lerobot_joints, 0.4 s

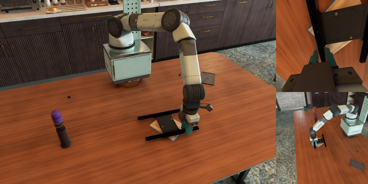R joints -31 71 -29 76 42 45 83, 558 114 791, -1 0 -100, -100 9 1, 30. Camera 1099 -329 1505, -76 28 -59, 35 94 -1
{"j1.pos": -31.1, "j2.pos": 71.1, "j3.pos": -29.2, "j4.pos": 75.5, "j5.pos": 41.7, "j6.pos": 44.7, "j7.pos": 83.4, "grip.pos": 31}

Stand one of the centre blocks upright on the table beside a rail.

{"j1.pos": -33.3, "j2.pos": 66.5, "j3.pos": -28.4, "j4.pos": 79.7, "j5.pos": 39.1, "j6.pos": 44.4, "j7.pos": 77.9, "grip.pos": 31}
